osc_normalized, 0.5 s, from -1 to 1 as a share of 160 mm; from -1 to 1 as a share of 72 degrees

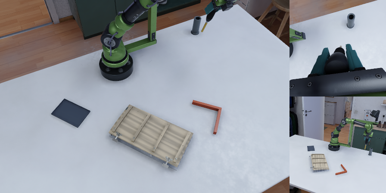R 110 443 281, -53 -4 -85, 3 100 -6, 39. Camera 854 -260 967, -53 26 -81, 45 90 0

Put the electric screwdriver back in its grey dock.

[-0.367, 0.301, -0.099, 0.028, 0.023, -0.057, 1.00]
